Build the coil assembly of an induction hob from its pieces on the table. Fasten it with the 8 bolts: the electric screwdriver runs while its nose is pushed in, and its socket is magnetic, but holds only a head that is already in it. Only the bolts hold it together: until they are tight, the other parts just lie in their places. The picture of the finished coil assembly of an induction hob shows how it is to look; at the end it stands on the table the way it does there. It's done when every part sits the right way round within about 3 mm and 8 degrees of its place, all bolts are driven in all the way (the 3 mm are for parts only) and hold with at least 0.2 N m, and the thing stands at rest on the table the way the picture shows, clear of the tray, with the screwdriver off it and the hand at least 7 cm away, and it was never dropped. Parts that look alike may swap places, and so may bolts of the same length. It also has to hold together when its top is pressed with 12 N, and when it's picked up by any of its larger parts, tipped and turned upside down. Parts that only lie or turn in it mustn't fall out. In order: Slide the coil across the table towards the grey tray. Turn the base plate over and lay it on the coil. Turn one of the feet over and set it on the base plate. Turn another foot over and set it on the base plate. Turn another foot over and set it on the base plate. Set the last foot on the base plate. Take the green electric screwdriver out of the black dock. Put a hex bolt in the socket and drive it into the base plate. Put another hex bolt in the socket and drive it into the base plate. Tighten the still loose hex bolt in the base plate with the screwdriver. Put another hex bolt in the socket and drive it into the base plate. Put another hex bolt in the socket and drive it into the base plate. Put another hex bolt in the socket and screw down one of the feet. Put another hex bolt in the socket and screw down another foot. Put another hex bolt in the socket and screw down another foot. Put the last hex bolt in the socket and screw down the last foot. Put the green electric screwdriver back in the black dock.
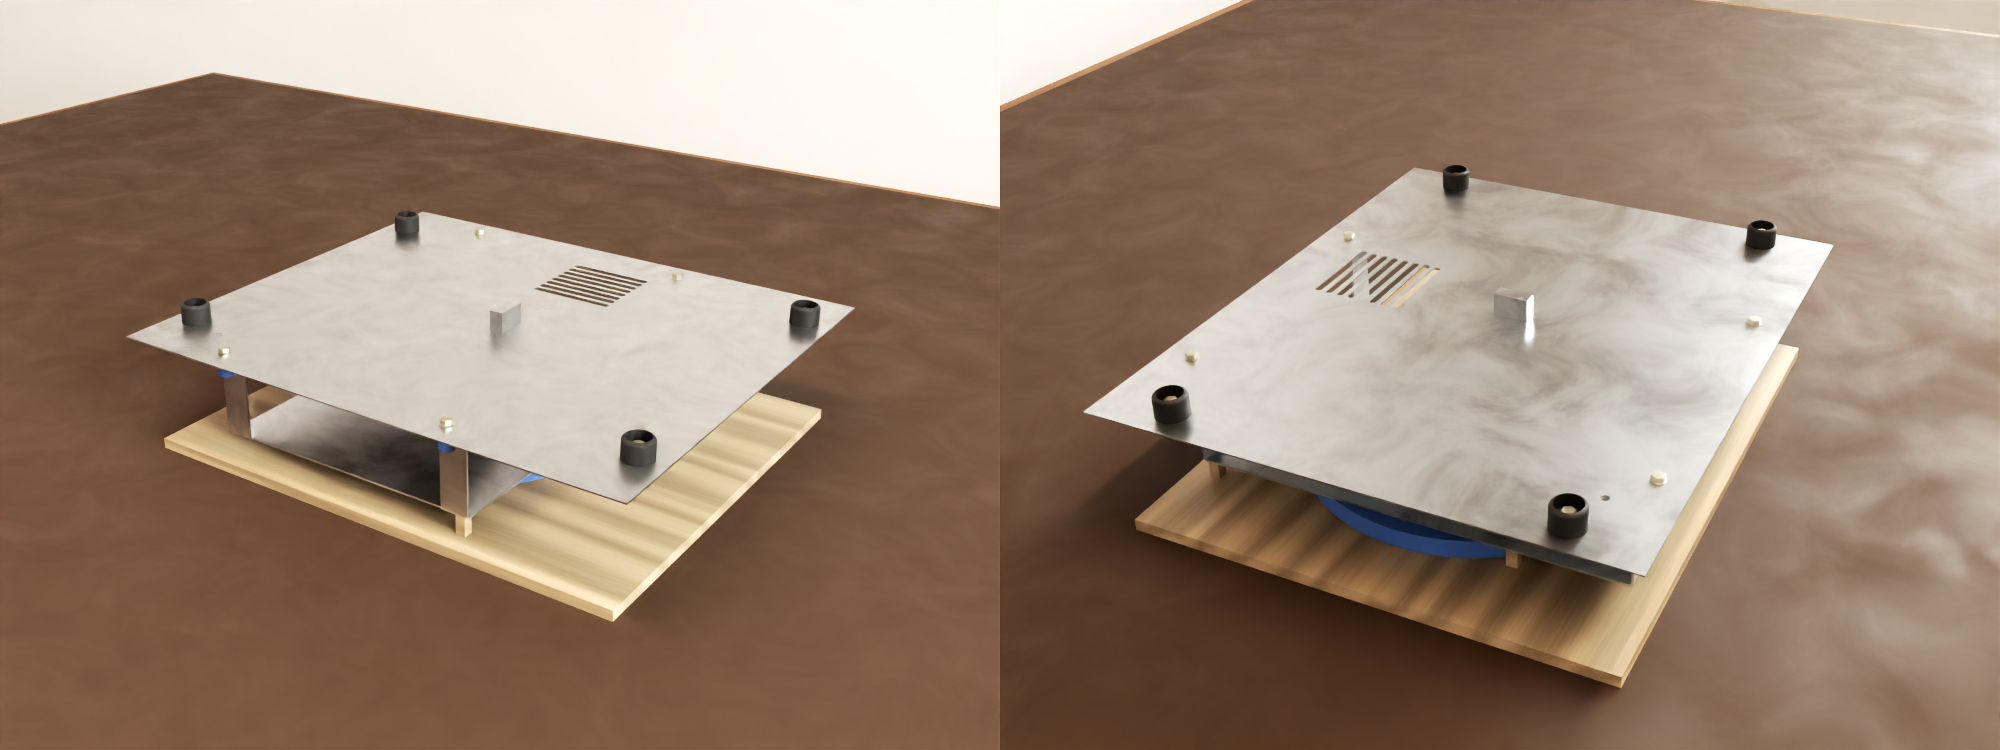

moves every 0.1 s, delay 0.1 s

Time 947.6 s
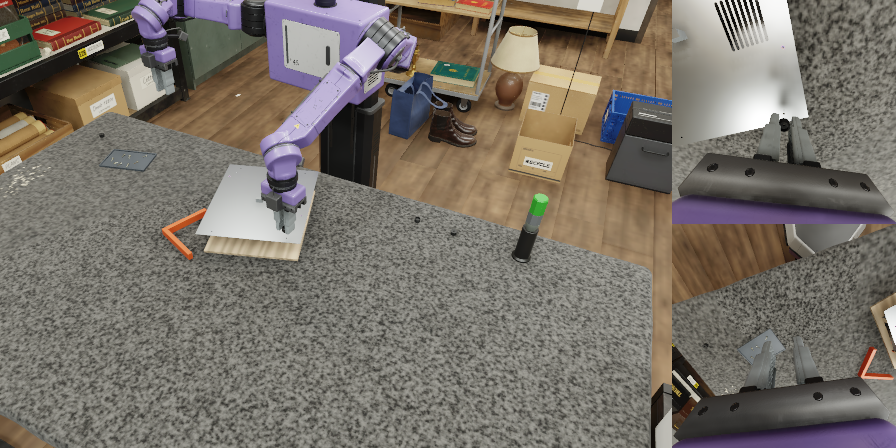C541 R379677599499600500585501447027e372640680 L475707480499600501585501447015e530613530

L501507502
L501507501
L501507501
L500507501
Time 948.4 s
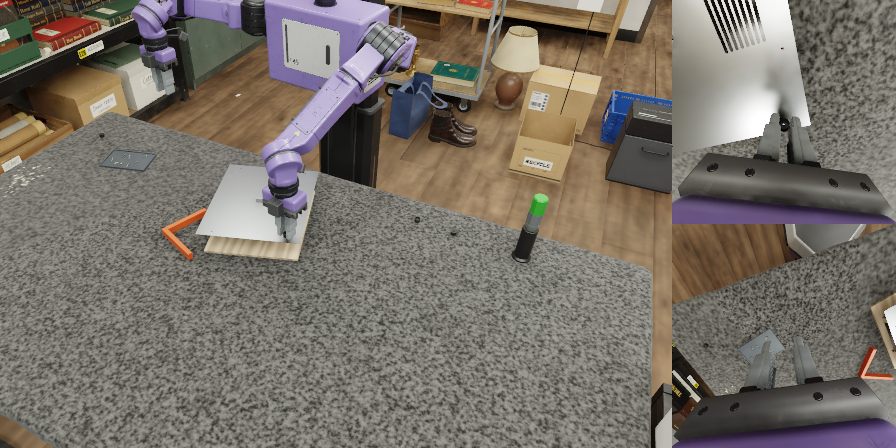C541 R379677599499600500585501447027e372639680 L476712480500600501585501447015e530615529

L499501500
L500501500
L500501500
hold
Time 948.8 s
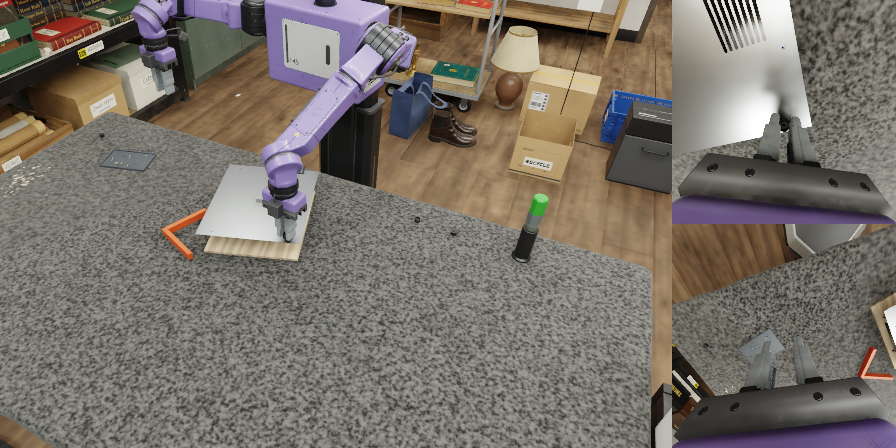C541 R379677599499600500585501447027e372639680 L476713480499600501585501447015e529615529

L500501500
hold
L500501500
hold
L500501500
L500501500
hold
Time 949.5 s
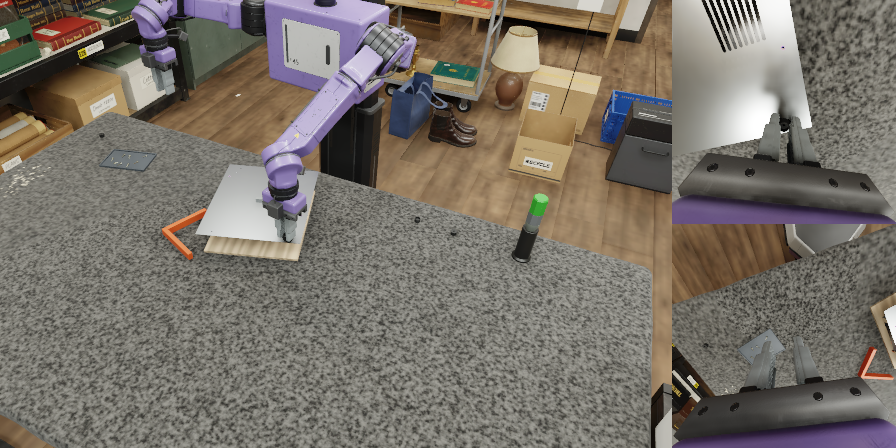C541 R379677599499600500585501447027e372639680 L476713480499600501585501447015e529615529

L500501500
L500501500
hold
L500502500
L500500500
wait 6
L500500500500500500514
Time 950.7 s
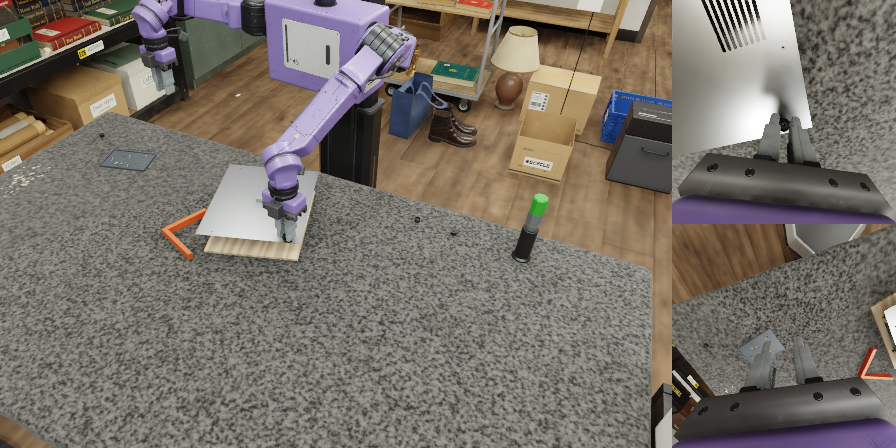C541 R379677599499600500585501447027e372639680 L476714480499600501585501447015e529616529

L500500500500500500509
hold
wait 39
L500493500
L500484500
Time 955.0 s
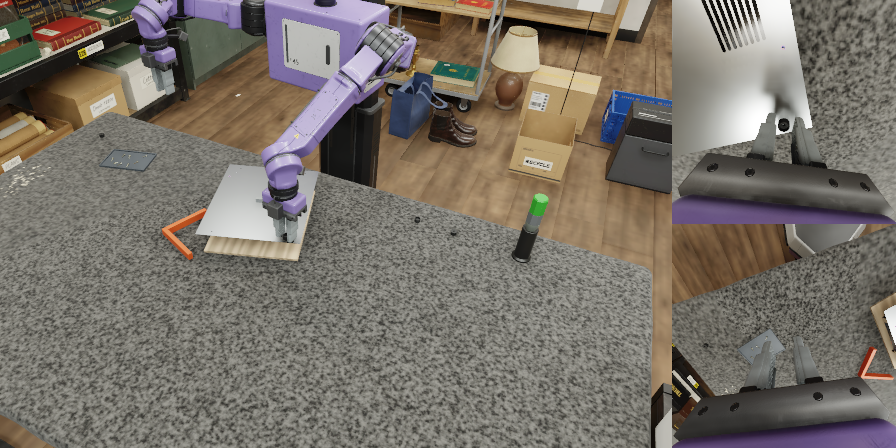C541 R379677599499600500585501447027e372639680 L476714480499600501585501447024e529616529

L506473504
L516466511
L529464520
L541465528
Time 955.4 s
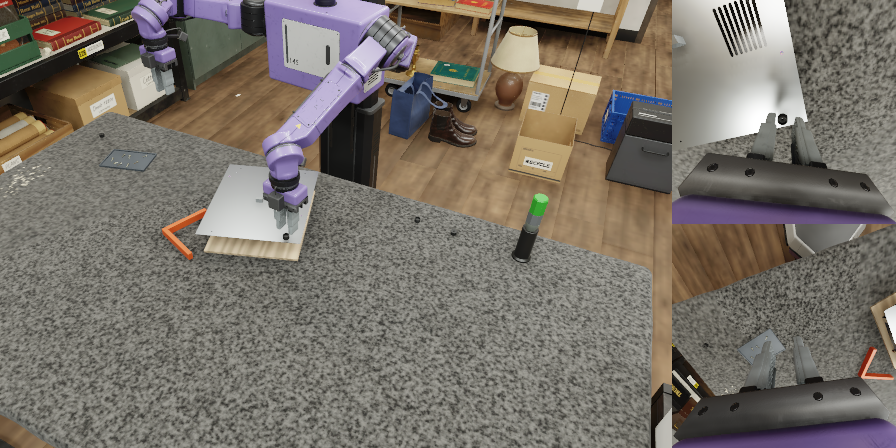C541 R379677599499600500585501447027e372639680 L476708481499600501585501447024e532610531

L548466534e549461523
L550467537
L550467538
L549468537e552474534
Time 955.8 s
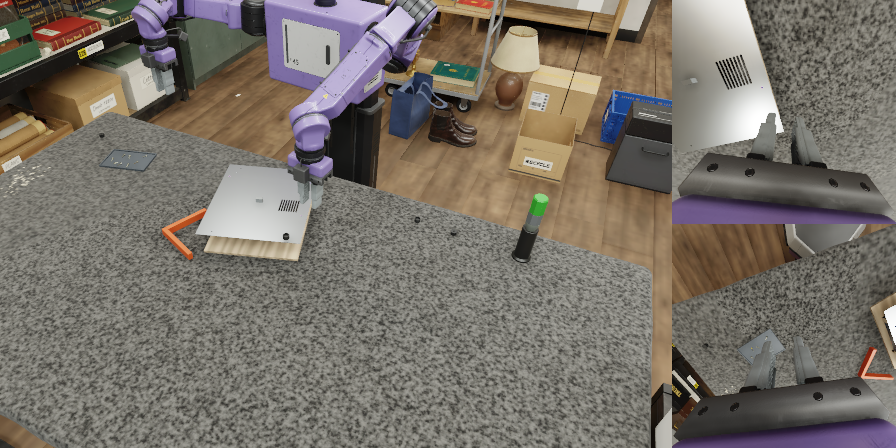C541 R379677599499600500585501447027e372639680 L492694492499600500585501447024e548596538

L548469536
L547471534501500498500e550485537
L541476531502500498500e560507523
L531482525e575545501
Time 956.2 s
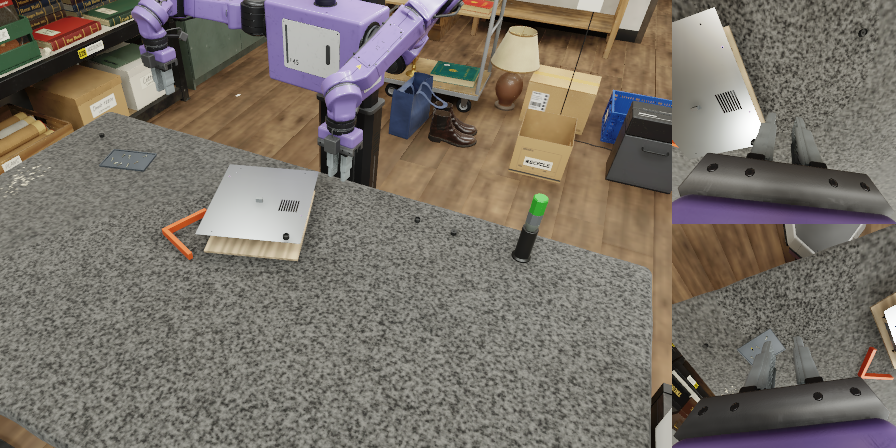C541 R379677599499600500585500447027e372639680 L509683504499600500585501447024e567587551

L522487517501500499500e578578484
L515492506e554569484
hold
hold
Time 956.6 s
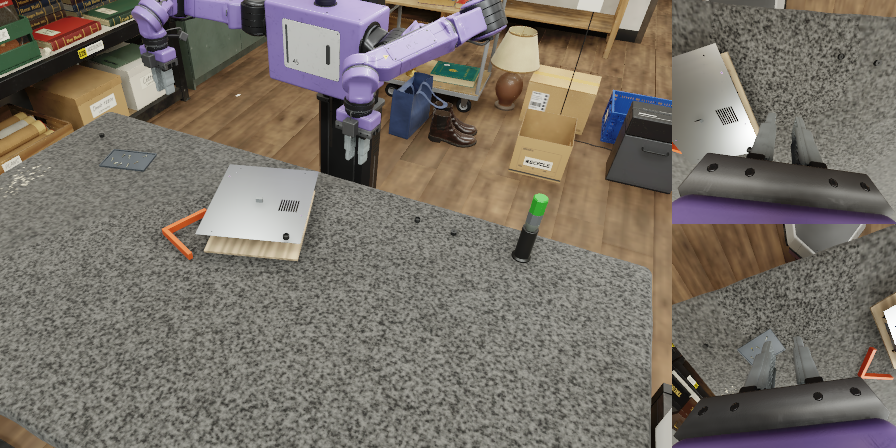C541 R379677599499600500585501447027e372639681 L518677511499600501585501447024e592607550

hold
hold
hold
hold
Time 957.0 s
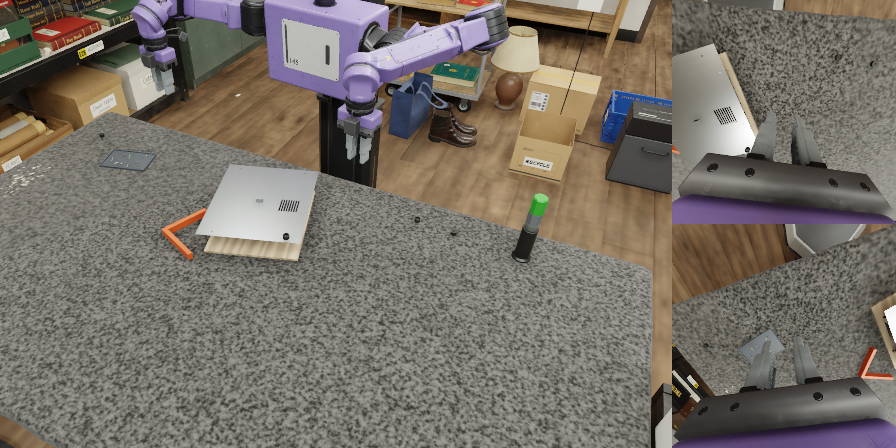C541 R379677599499600500585500447027e372639680 L519677511500600501585500447024e593609549

R500500501 L499500499 B503500493
R497500508500502500500 L492500499500501500500 B510500480
R493501517500504500500 L481500498500504500500 B516500468
R491501520500505500500 L476501497500505500500 B515500468
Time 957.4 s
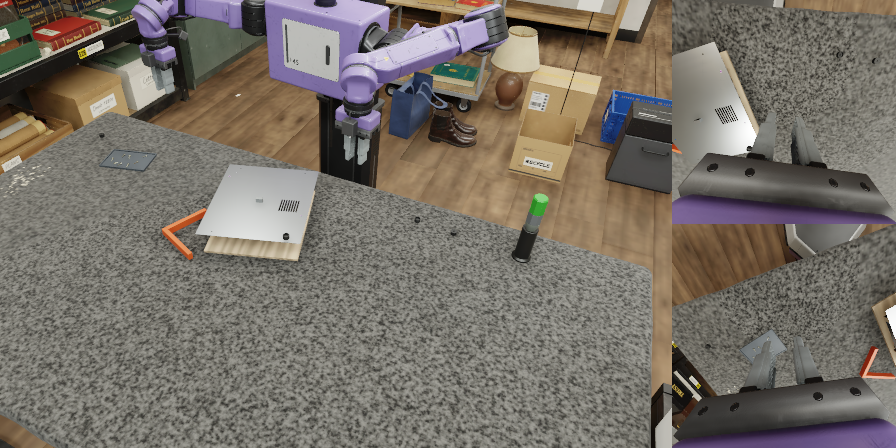C541 R378677601499600500584501445027e372639683 L516677510500600501584500445024e589609545

R494502512 L484500498 B509500481
R502499498500499500500 L504499502499499501500
R508497486500496500500 L521498503499496501500
R509497481500496500500 L524500501500496501500
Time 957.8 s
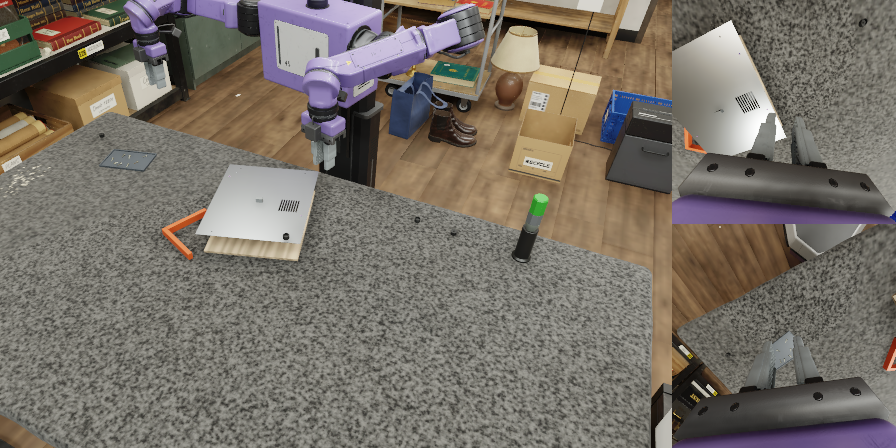C541 R371678609499600500578500437027e375640692 L499677505501600501578500437024e576606535

R504500485500497500500 L515501499500497500500e514511504
hold
hold
hold
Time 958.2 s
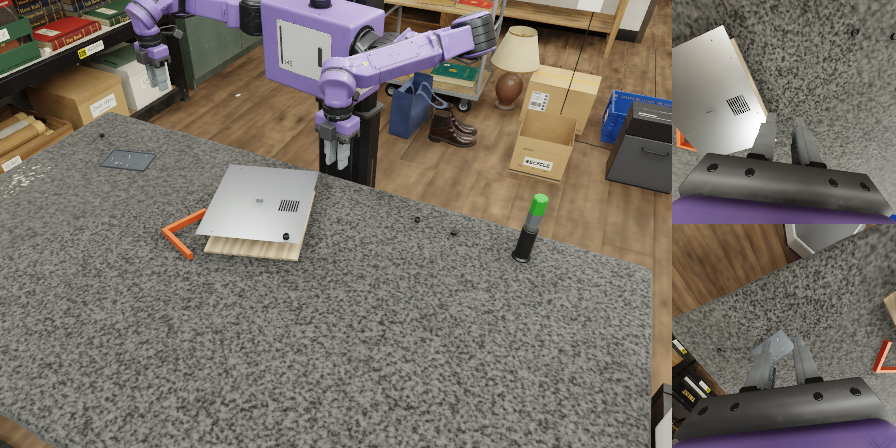C541 R373677604499600500581501441027e373639686 L506677505500600500581500441024e582610537

hold
hold
R500500499
hold
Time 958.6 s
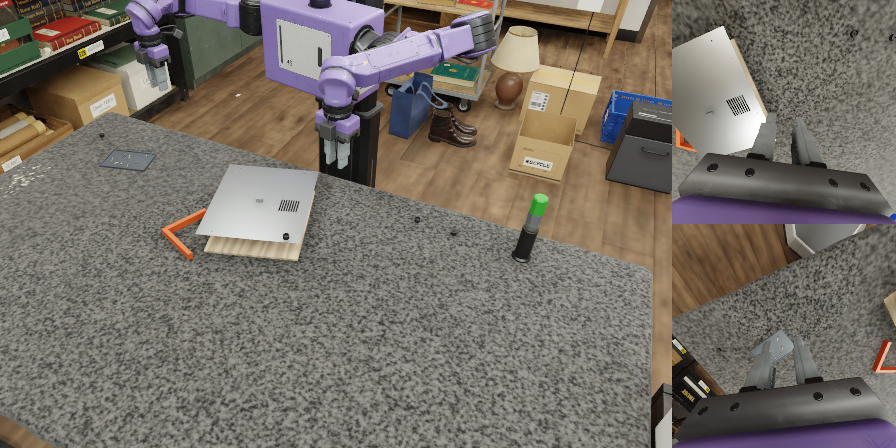C541 R373677604499600500581500441027e373639686 L506677506500600500581500441024e582610537

hold
hold
hold
R500500500
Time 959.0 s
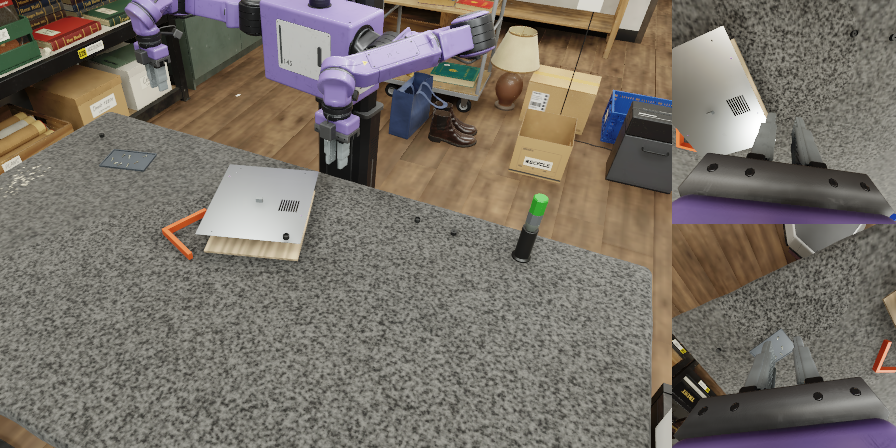C541 R373677604499600500581500441027e373639686 L506677506500600500581500441024e582610537

hold
hold
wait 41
R499500500500500500517
R493503502500501500500
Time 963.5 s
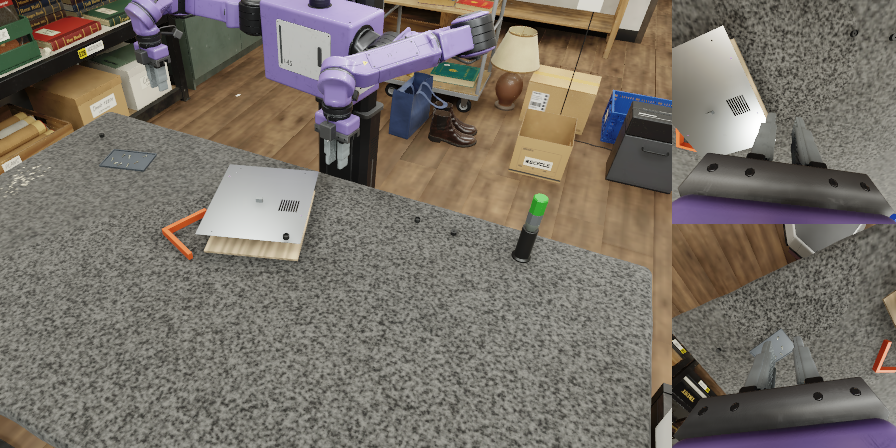C541 R373677604499600500581500441027e373639686 L506677506500600500581500441024e582610537

R485508504500503500500
R473514508500505500500
R462518511500507500500
R452522514500508500500
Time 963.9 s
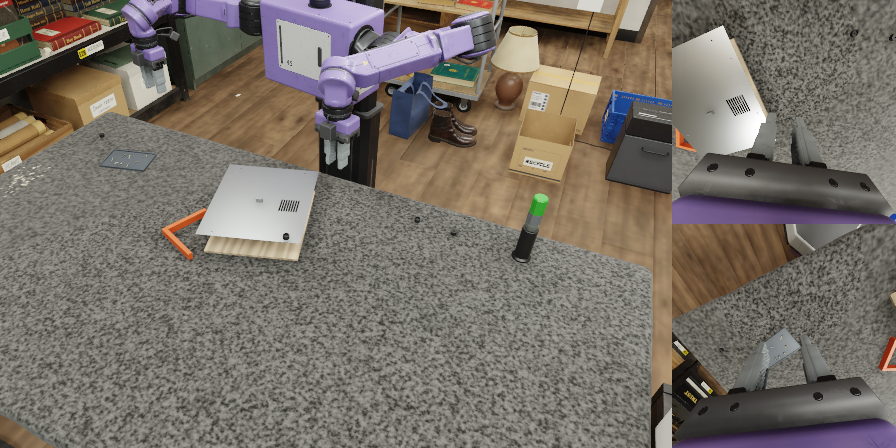C541 R369680605499600500579500439044e373640688 L506677506500600500581500441024e582610537

R445525515500509500500
R441527516500510500500
R439528515500510501500
R439528515500510501500
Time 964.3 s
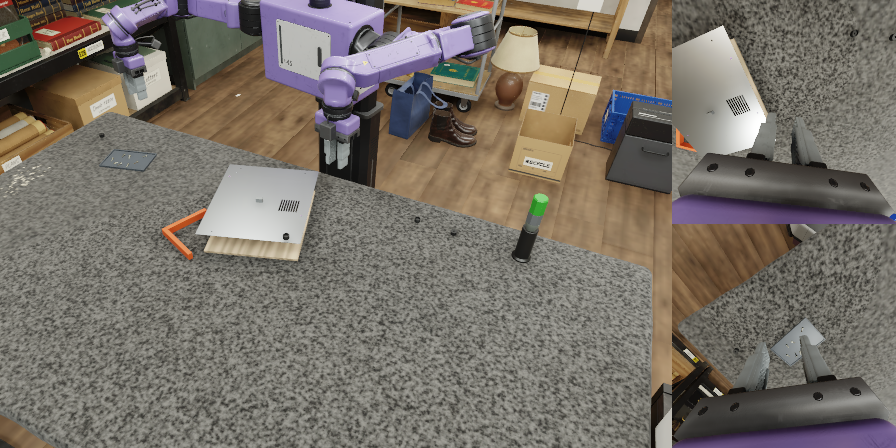C541 R351688610500600500572500431044e374641690 L506677506500600500581500441024e582610537

R439529515500510501500
R440529516500510501500
R440529515500510501500
R440528515500510501500e492509478
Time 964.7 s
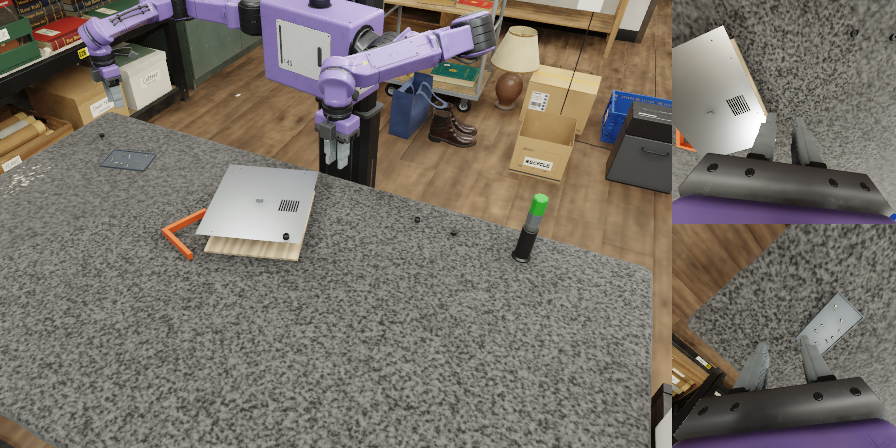C541 R330698616500600501563500422044e373642687 L506677506500600500581500441024e582610537

R441527515500510501500 Le500500500
R452529513500508501500e493511474
R466530509500506501500
R482529505
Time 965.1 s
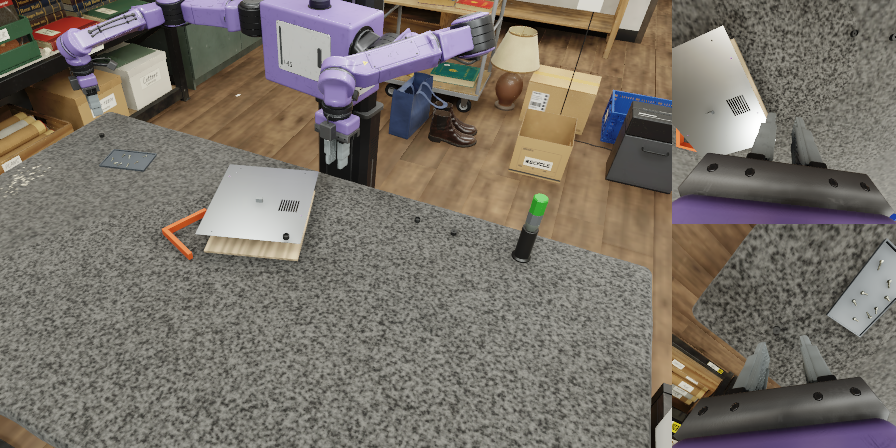C541 R310708621501600501554500416044e370644678 L506677506500600500581500441024e582610538

R493523501499502502500
R499515500
hold
hold
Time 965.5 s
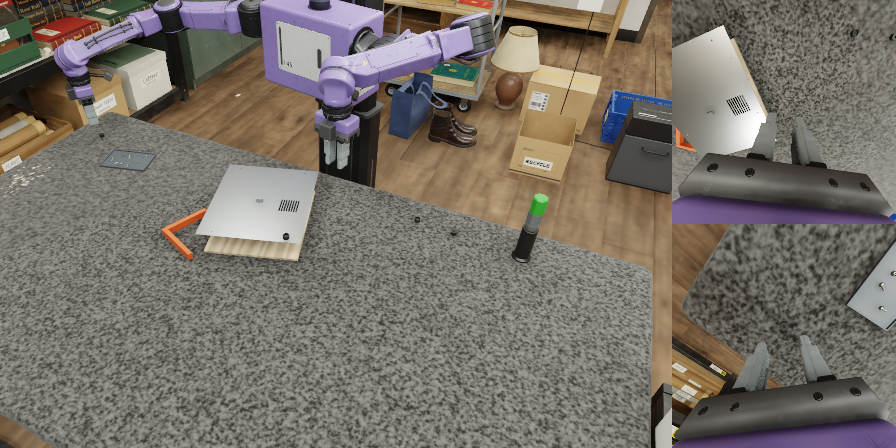C541 R305717623500600500551500414044e369647674 L506677506500600500581500441024e582610538

hold
hold
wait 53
R502504500500500500495
R505513501
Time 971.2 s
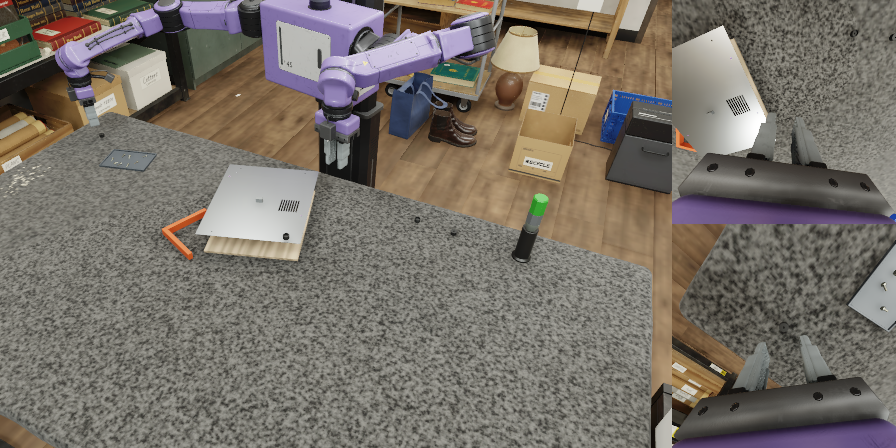C541 R305717623499600500551500414044e369647675 L506677506500600500581500441024e582610538

R507522503500500500495
R507526503
R505524502500500500495
R503518501
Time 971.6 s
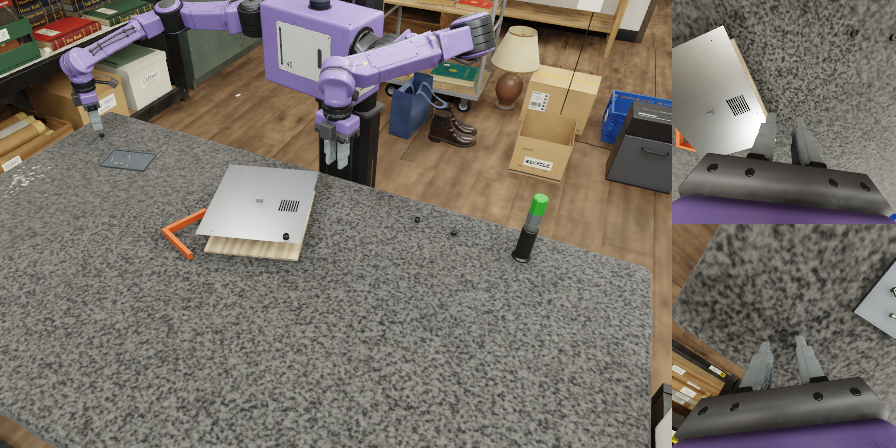C541 R307723623499600500551501414034e369649676 L506677506500600500581500441024e582610538

R502512500500500500496
R501508500
R500507500
R500506500
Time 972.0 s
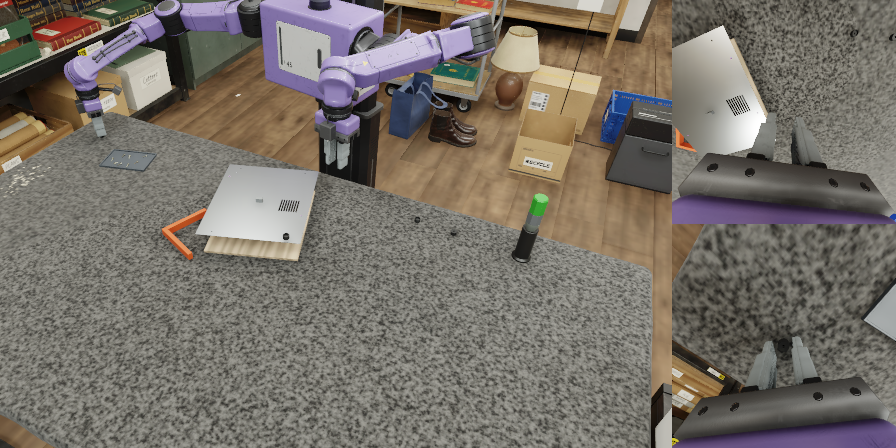C541 R308729624500600500551501414025e369650675 L506677506500600500581500441024e582610538

R500505500500500500495
hold
R500501500500500500495
hold
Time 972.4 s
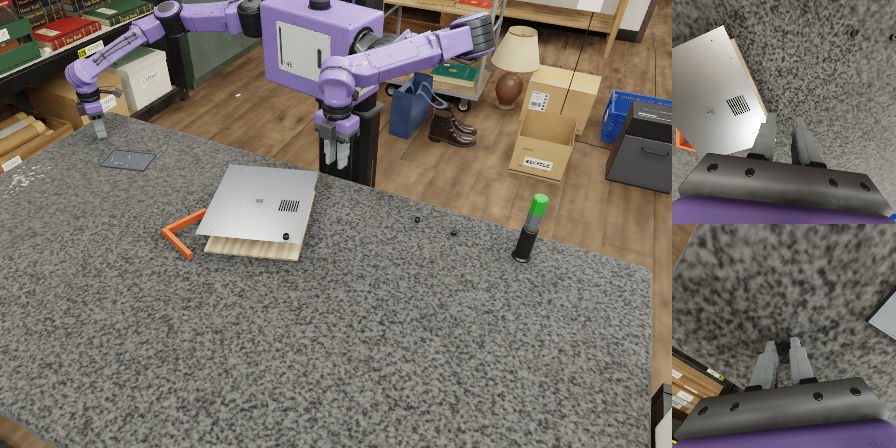C541 R308731624500600500551501414020e369650674 L506677506500600500581500441024e582610538

R500500500500500500495
hold
hold
hold
R500496500 L498500502502499501503
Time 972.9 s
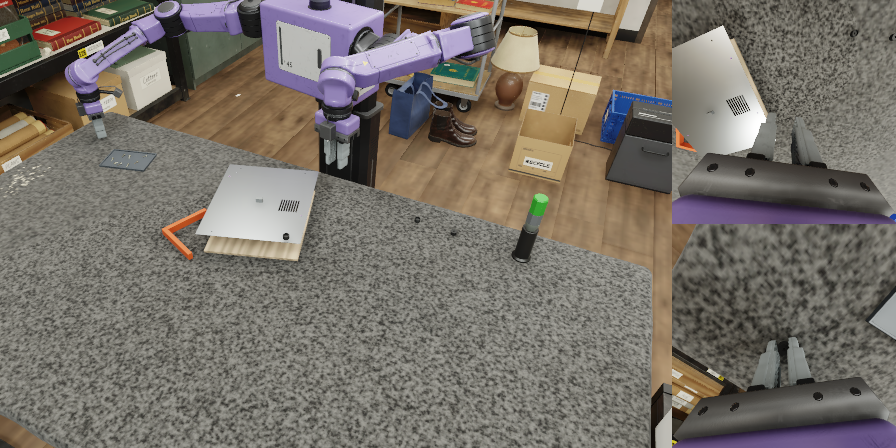C541 R308731624499600501551501414016e369650674 L506677506500600500581500441024e582610538

R500487500 L493501506507498502500e497506494
R500474500 L486503511514496504495e494511488
R501461500 L480505516520494506500e491515483
R506453496499499498500 L475505520526492508500
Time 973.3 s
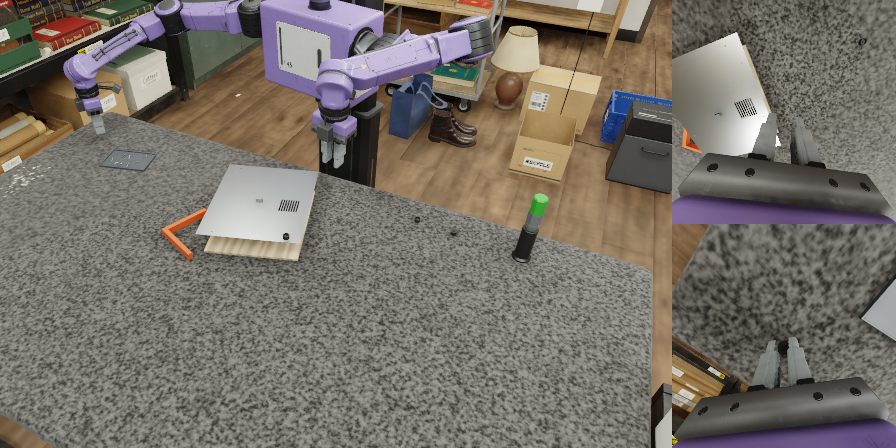C541 R308725624499600500551501414016e369649676 L503677508497599510582508444022e581612536

R516449490495497496500 L471505524531490510500
R529453482490493492500 L467504526534489510500e481507484
R543463475485490489500 L465504527535487510500
R553472469482488486500 L464504526535485509500e480509484
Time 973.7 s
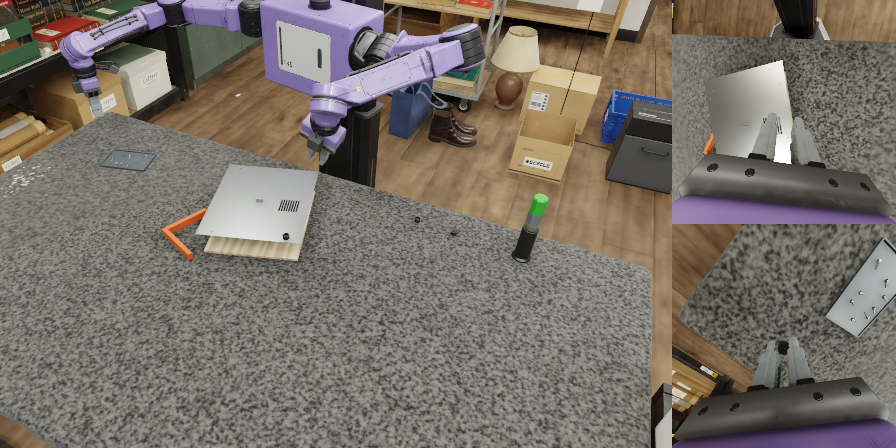C541 R314708620504600493555492417016e371645681 L492679516485588544586534462022e576614530

R559478466480487484500 L464504524535483508500
R561479465479487483500 L464503523534481506500
R562480466478487483500 L465503523534480505500
R563480466478487483500 L465502523534479503500
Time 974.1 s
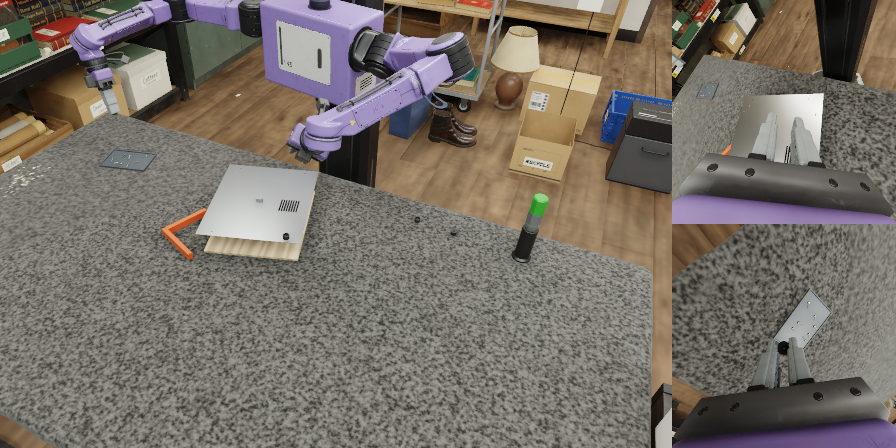C541 R334700608523593472562464431016e373644687 L480680525467562571587550497022e568618525

R563480467478487484500 L465502521534479502500
R563481466479487484500 L465502519533478500500
R562481466479487484500 L465503518532477497500
R562482466480488483500 L466503517532477495500
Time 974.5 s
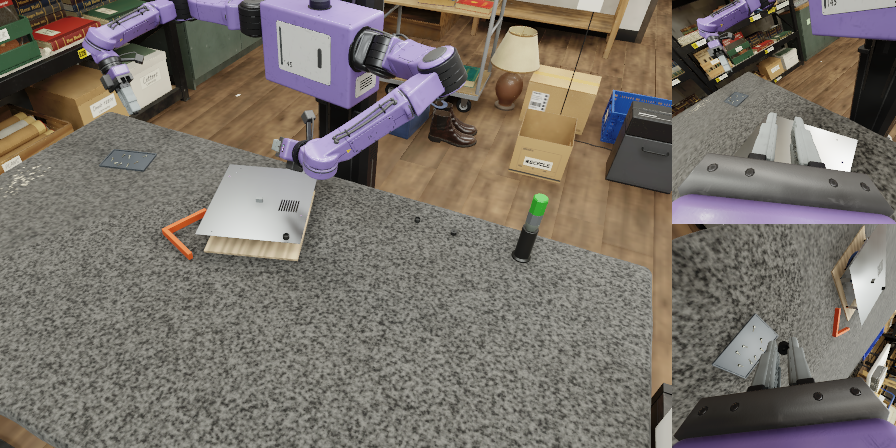C541 R355694596545578456563437454016e375644691 L467681532447531579582543538022e564624521

R562484467482491483500 L466504516531477494500
R562488467485494482500e497507493 L466504515530477493500
R561492467488497481500 L466504515528479493500
R561494467490499481500 L467503516524482494500
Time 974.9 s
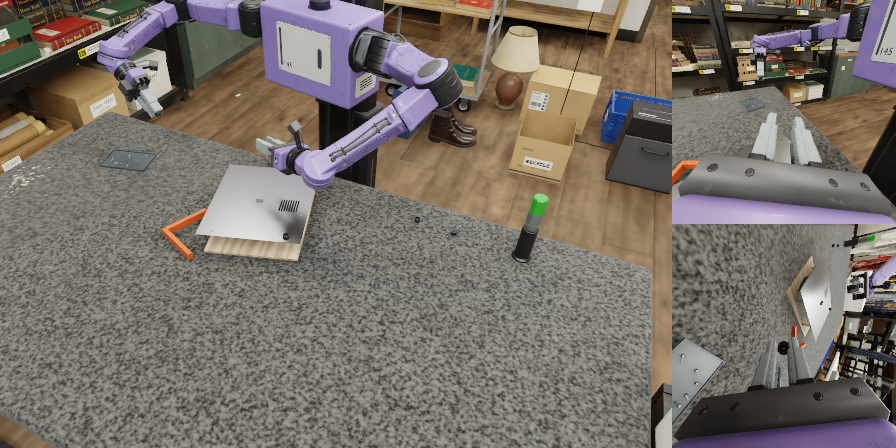C541 R377688584563557447552418475016e374645690 L455682538428508569569517570022e563631519

R561494466491500481500 L469501517516488496500
R562496467491500481500e494511482 L474501516
R562497468491500481500 L481500513
R561497469491500481500 L487500509
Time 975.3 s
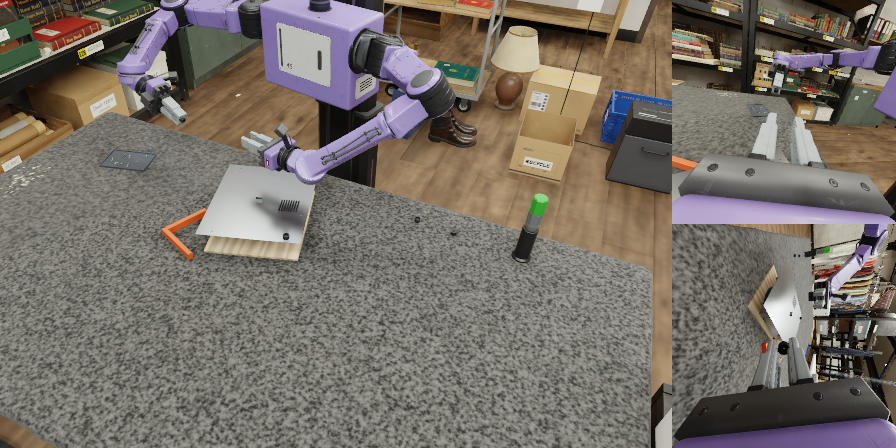C541 R398687573574535443533407485016e372647685 L445683544420500560560500580022e559636517

R561494469491500481500e495519472 L491499507
R559494469492500482500 L494500505
R557494468492500483500
R550497470494500486500
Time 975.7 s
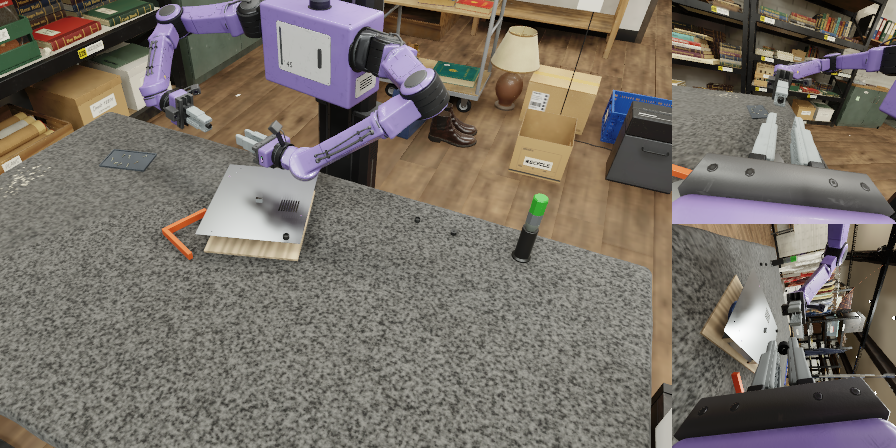C541 R419684562580512441512401495016e370653675 L442683546420500560560500580022e555635516

R541498474496501491500
R530499480
R521500486499501498500
R515501491
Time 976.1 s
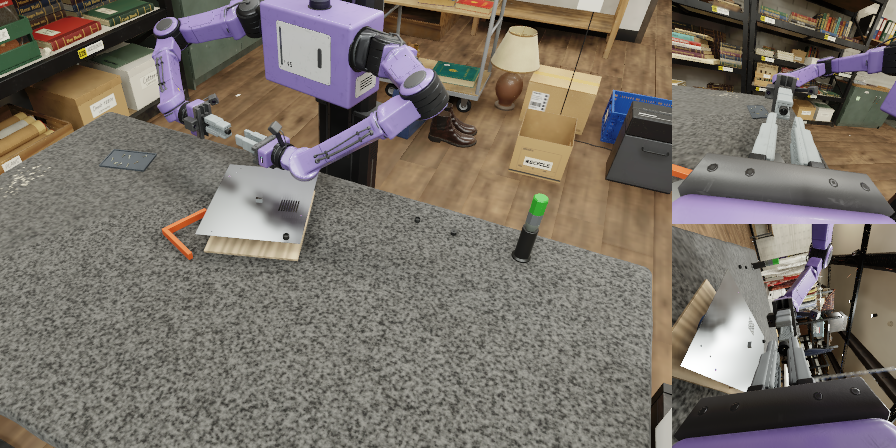C541 R432684553581501441502400500016e370660665 L442683546420500559559500580022e555635516

R510501494
R507500496
hold
R501500499
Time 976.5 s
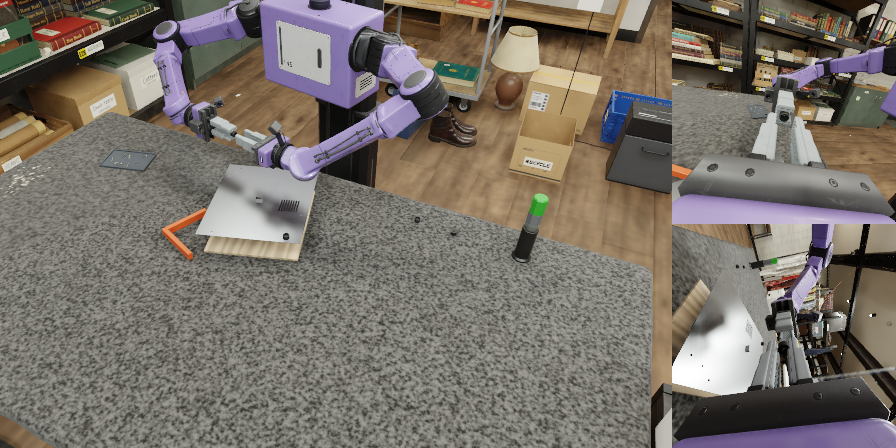C541 R436684551580500441501400501016e370662661 L442683546420500559559500580022e555635516

hold
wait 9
L499500501
L498500502
L496500503
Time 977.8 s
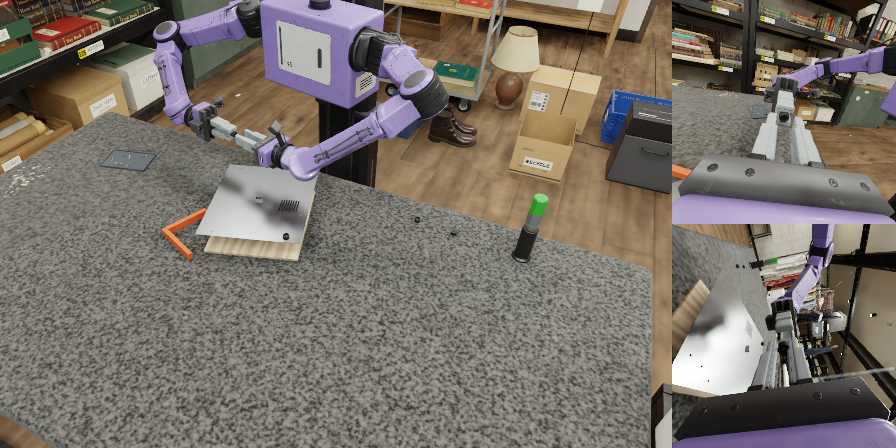C541 R436684550580500441501400500016e370662661 L441683546420500559559500580022e555635516

L495500504
L494501505
L494501505
L495501504
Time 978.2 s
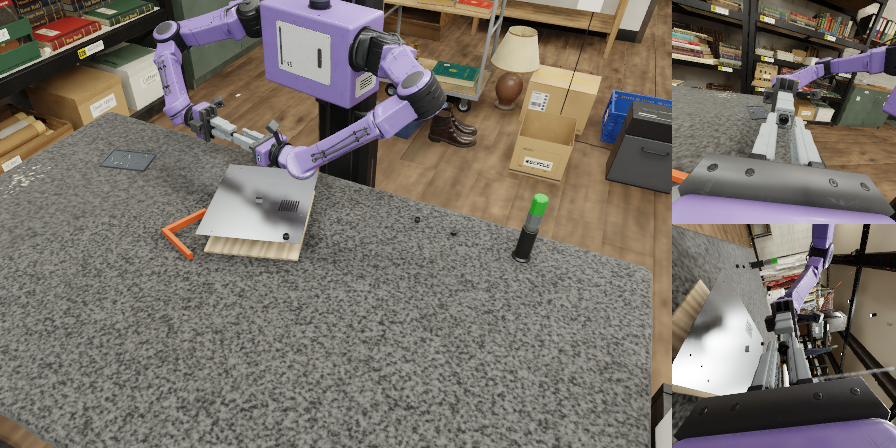C541 R436684550580500441501400500016e370662661 L440683548420500560560500580022e553636515

L495500504
L495500504
L495500504
L496500504
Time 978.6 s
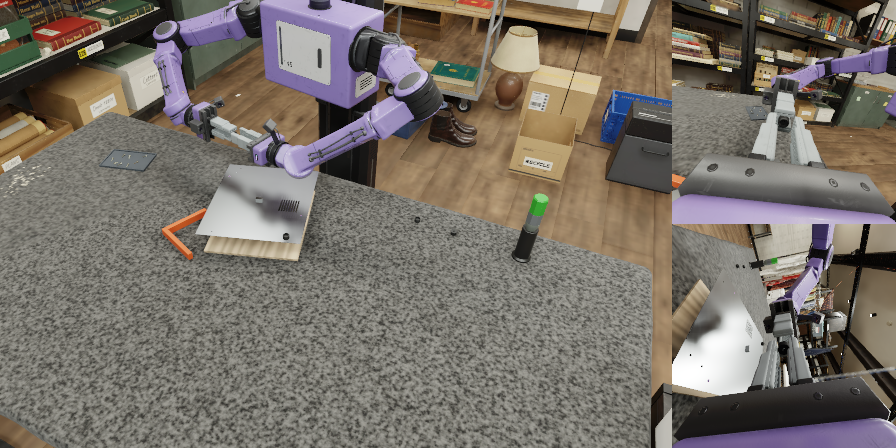C541 R436684550580500441501400500016e370662661 L438683549420500559559500580022e552636515

hold
L499501502
L499500501
L499500501
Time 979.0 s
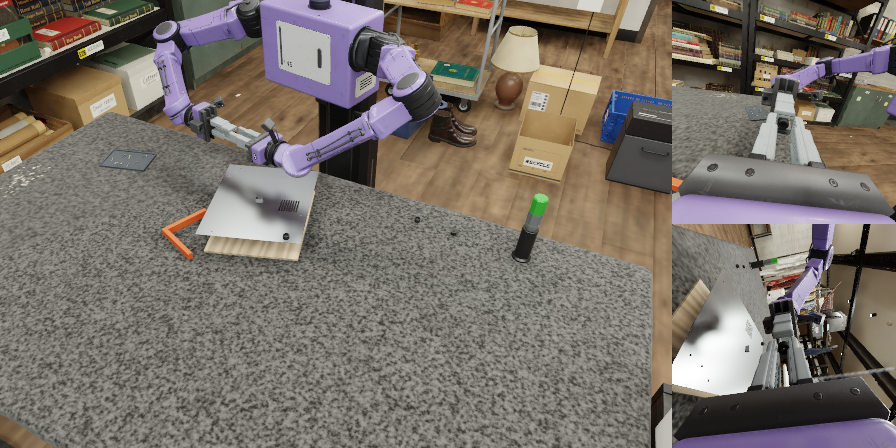C541 R436684550580500441501400500016e370662661 L437683550420500559559500580022e551636515

L498500501
hold
L498500502
hold
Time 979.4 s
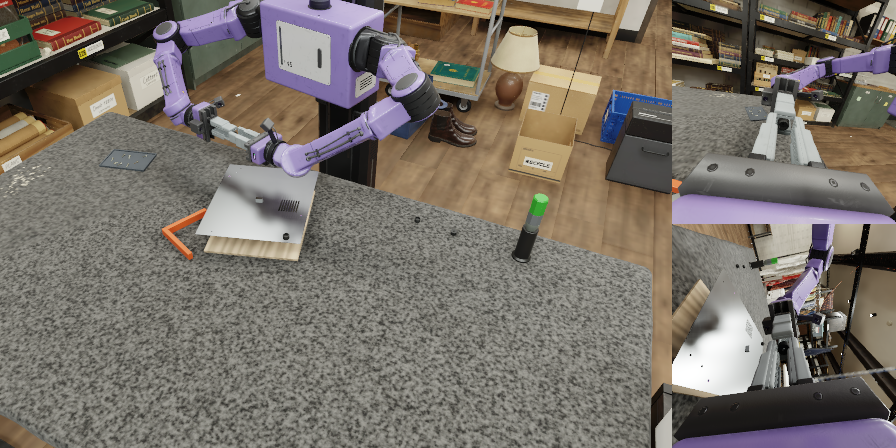C541 R436684550580500441501400500016e370662661 L436684550420500559559500580022e550637515

hold
L498500501
hold
R500500500 L500500500
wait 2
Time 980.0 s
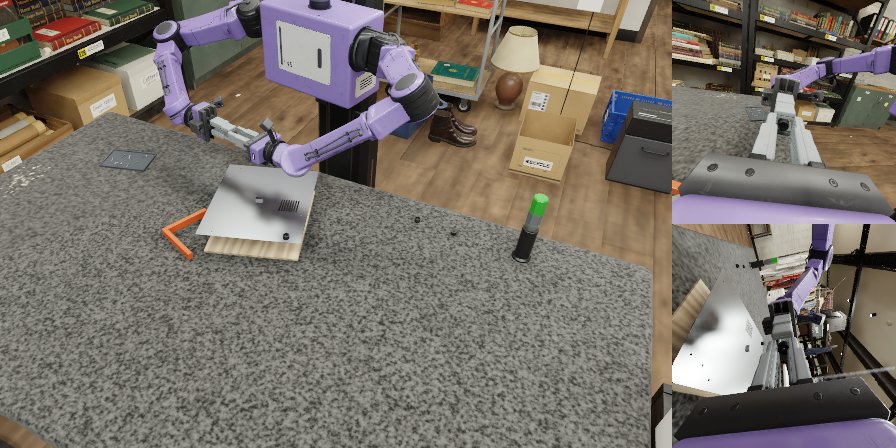C541 R436684550580500441501400500016e370662661 L436684550420500559559500580022e550637515

hold
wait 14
L501499499500500500495
hold
L500500500500500500495
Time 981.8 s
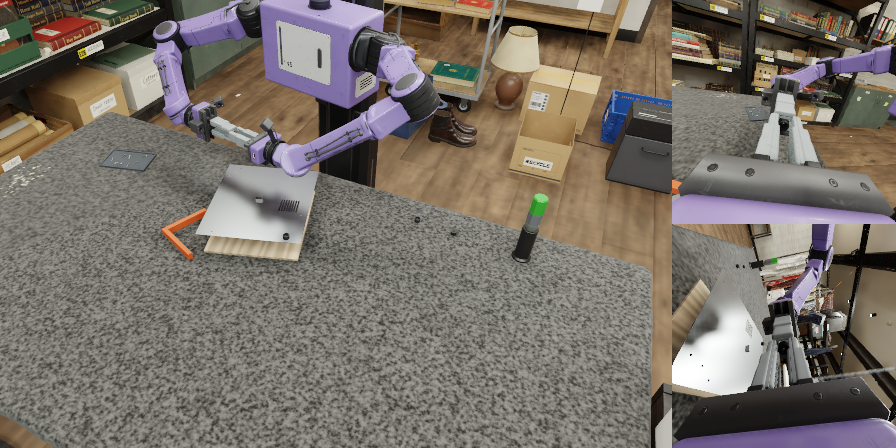C541 R436684550580500441501400500016e370662661 L436683550420500559559500580018e550637515

L500500500
L500500501500500500495
hold
L500500500500500500495
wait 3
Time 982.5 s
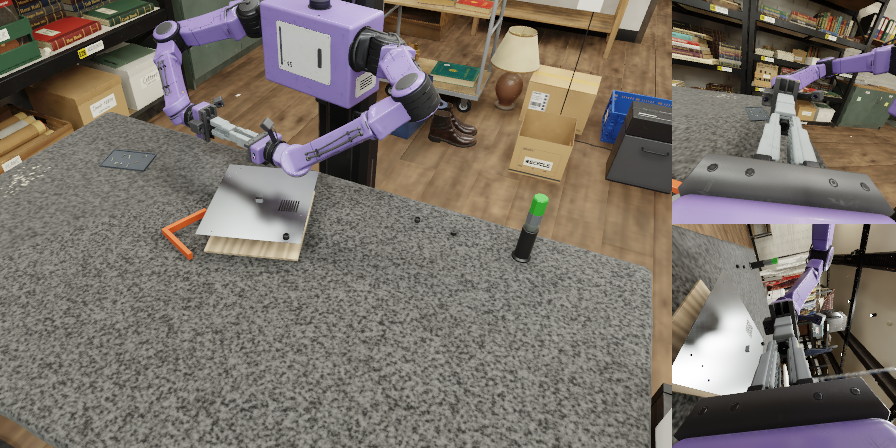C541 R436684550580500441501400500016e370662661 L436683550420500559559500580015e550637515

hold
hold
R500500500500500500515
R500500500500500500511
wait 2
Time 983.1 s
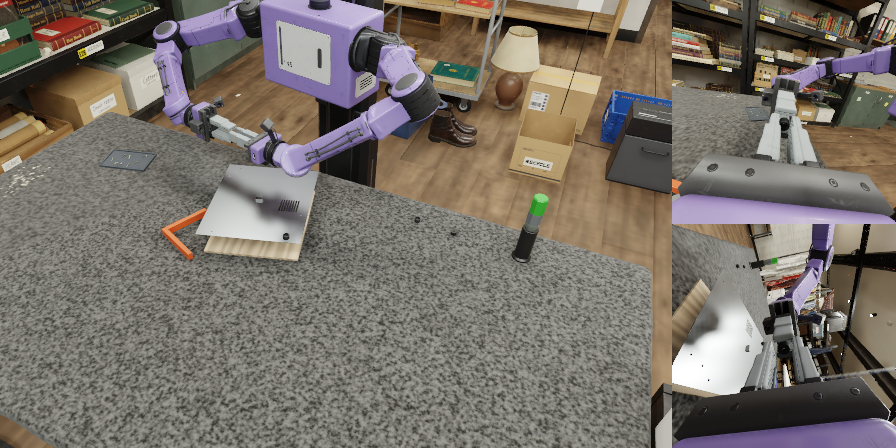C541 R436684550580500441501400500027e370662661 L436683550420500559559500580015e550637515

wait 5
R495499503
R490499507 L501500500
R482499513 L504500498
R477500518 L509500495
